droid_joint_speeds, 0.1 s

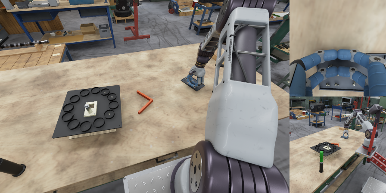R joints 32 58 79 1 51 -55, 817 -335 17, -11 9 -99, 93 37 -7, 0, tips 19 -7 130, 18 6 130, -18 6 131, -18 -7 131. Torso joints 405. Base. Head -16 48. Camera 290 168 614, 64 -18 -74, -27 -96 0

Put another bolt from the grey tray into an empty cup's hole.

[-0.09, -0.29, 0.58, -0.02, -0.38, -1.16, 1.00, 0.000, 0.000, 0.000, 0.000, 0.000, 0.000, 0.000, 0.000, 0.000, 0.000, 0.000, 0.000, 0.000, 0.000, 0.000, 0.00, 0.00, 0.00]
